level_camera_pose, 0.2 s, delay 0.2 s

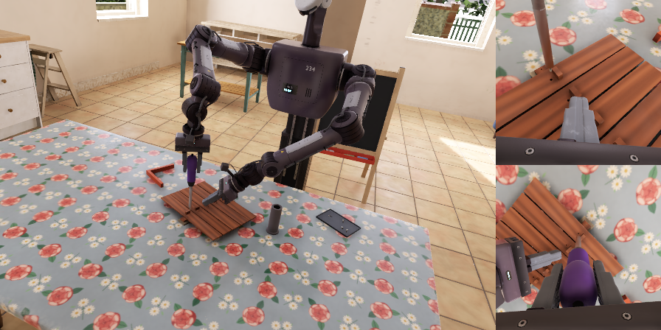R -124 569 1019, 0 100 0, -99 0 -11, 35. L -70 729 1062, -76 64 -4, -6 0 100, 0. Base. Camera 781, 5 46 88, 99 -12 0
R469642505500600500401500489035 L483682515424564496494500600000 B500500500

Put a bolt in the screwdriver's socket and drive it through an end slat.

R469647504500600500401500489000 L483685515
